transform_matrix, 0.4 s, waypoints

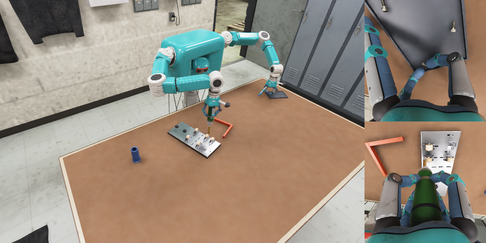R 479 -276 195, -1 -3 -100, -58 -81 3, 28, tips 0 -21 122, 22 0 122, 0 20 123, -19 0 122. L 412 461 5, -3 1 -100, 98 -22 -3, 10, tips 0 12 111, 95 0 110, 0 -11 111, -96 0 108. Base. Camera 1071 -954 895, -60 48 -65, 63 78 0
right matrix: 0.814 -0.581 -0.010 0.479 -0.581 -0.814 -0.034 -0.276 0.011 0.033 -0.999 0.195; gripper: 0.028; thumb: 0.000 -0.021 0.122; index: 0.022 0.000 0.122; middle: 0.000 0.020 0.123; ring: -0.019 0.000 0.122
left matrix: 0.219 0.975 -0.034 0.412 0.976 -0.219 0.006 0.461 -0.002 -0.035 -0.999 0.005; gripper: 0.010; thumb: 0.000 0.012 0.111; index: 0.095 0.000 0.110; middle: 0.000 -0.011 0.111; ring: -0.096 0.000 0.108
base: 0.000 0.000 0.000

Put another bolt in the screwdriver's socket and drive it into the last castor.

right matrix: 0.814 -0.581 -0.011 0.480 -0.581 -0.813 -0.034 -0.276 0.011 0.034 -0.999 0.213; gripper: 0.013; thumb: 0.000 0.010 0.100; index: -0.020 -0.006 0.085; middle: 0.001 -0.021 0.088; ring: 0.021 -0.006 0.087
left matrix: 0.219 0.975 -0.033 0.412 0.976 -0.219 0.008 0.461 0.000 -0.034 -0.999 0.000; gripper: 0.000; thumb: 0.000 0.006 0.111; index: 0.097 0.000 0.108; middle: 0.000 -0.006 0.111; ring: -0.096 0.000 0.109
